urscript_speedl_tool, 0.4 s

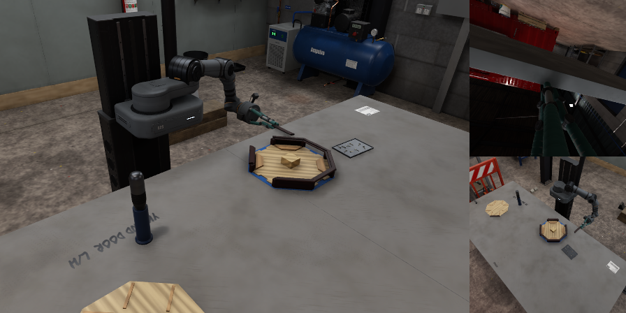R 206 711 1456, 65 0 -76, 38 86 33, 11. Base. Camera 715, 2 52 85, 100 -4 0

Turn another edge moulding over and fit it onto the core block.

speedl(in_tool([-0.020, -0.030, 0.000, 0.00, 0.01, 0.01]), a=5)
rq_move(243)
set_base([0.000, 0.000, 0.000])
